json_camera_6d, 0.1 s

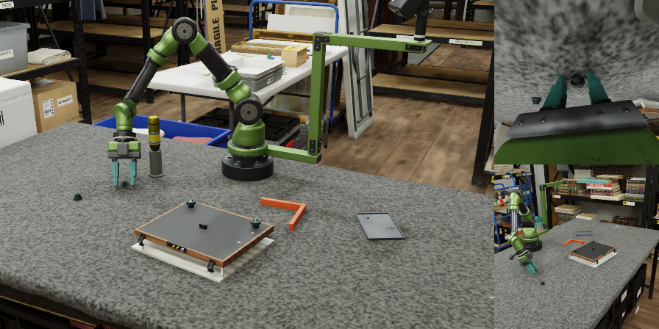R -375 54 1809, 1 100 -7, 100 -1 6, 40. Camera 731, 1 -93 -36
{"arm": {"position": [-0.375, 0.054, 1.809], "rotation": [-0.064, 0.075, 0.995, 0.998, -0.010, 0.064], "gripper": 0.040}}

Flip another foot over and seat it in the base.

{"arm": {"position": [-0.375, 0.054, 1.809], "rotation": [-0.063, 0.075, 0.995, 0.998, -0.010, 0.064], "gripper": 0.040}}
